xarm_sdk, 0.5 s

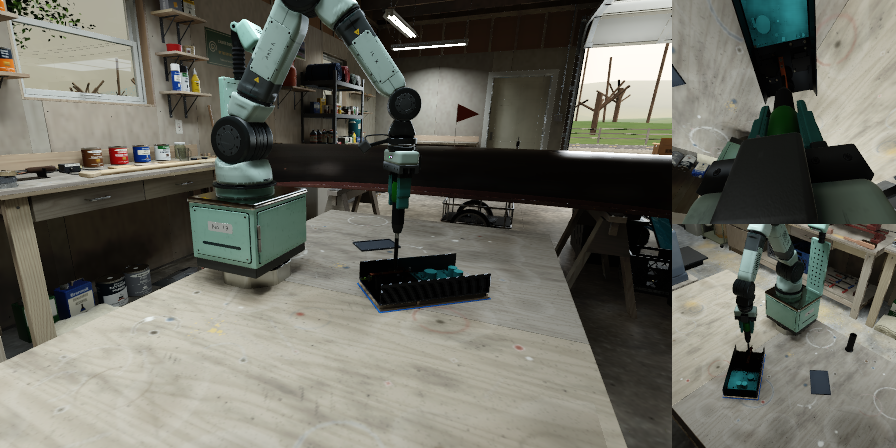R 389 57 240, 0 0 -100, 63 -77 0, 37. Camera 613 -800 418, -40 88 -26, 91 42 1
arm.set_servo_cartesian([388.9, 56.7, 240.3, -180.0, 0.0, 39.3])
arm.set_gripper_position(331)

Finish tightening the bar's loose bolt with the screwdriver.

arm.set_servo_cartesian([389.2, 56.6, 230.1, -180.0, 0.0, 39.3])
arm.set_gripper_position(8)
